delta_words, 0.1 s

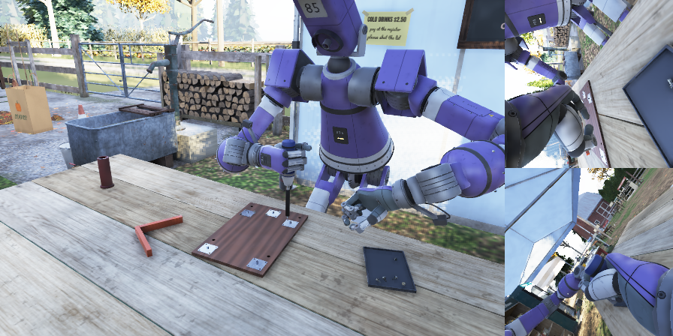R 155 276 849, 100 -5 8, 8 -1 -100, 0, tips 35 64 102, 21 38 68, 6 37 67, -9 34 61. L 221 419 719, -77 61 -21, 20 -9 -98, 4, tips 17 -33 106, 18 -61 108, 6 -44 74, -10 -40 66. Base. Camera 498, 0 35 94, 100 0 0

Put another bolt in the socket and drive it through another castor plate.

R left 5 down 13 away 9 tipleft 1t500502499i501507490m500507491r499510492 L right 10 near 9 tipaway 2 ccw 17 tipright 5 open 1i500500500m500500500r500500500
